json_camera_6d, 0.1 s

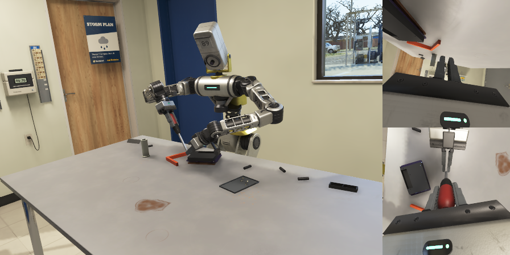R -84 -15 1465, 43 90 -11, -43 10 -90, 30. L -9 119 1441, -55 53 64, -64 22 -74, 9. Base. Camera 549, -9 -97 -23
{"right": {"position": [-0.084, -0.015, 1.465], "rotation": [0.795, -0.433, -0.426, -0.427, 0.099, -0.899], "gripper": 0.030}, "left": {"position": [-0.009, 0.119, 1.441], "rotation": [0.536, 0.815, -0.219, -0.639, 0.223, -0.736], "gripper": 0.009}, "base": [0.000, 0.000, 0.000]}

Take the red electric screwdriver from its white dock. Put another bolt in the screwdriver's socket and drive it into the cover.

{"right": {"position": [-0.080, -0.024, 1.471], "rotation": [0.812, -0.395, -0.429, -0.422, 0.111, -0.900], "gripper": 0.020}, "left": {"position": [-0.002, 0.118, 1.435], "rotation": [0.531, 0.813, -0.238, -0.647, 0.208, -0.733], "gripper": 0.009}, "base": [0.000, 0.000, 0.000]}
